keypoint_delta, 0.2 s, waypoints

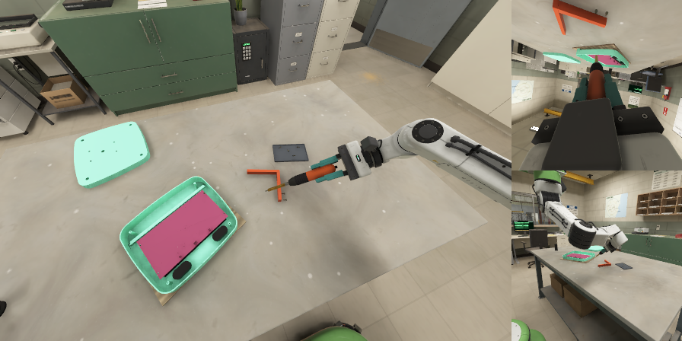R 182 428 278, -86 51 -7, 28 34 -90, 30. Base. Head -20 56. Camera 1363, 0 83 56, 100 0 0

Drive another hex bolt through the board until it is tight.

R452470485517525470505509527 B500500500
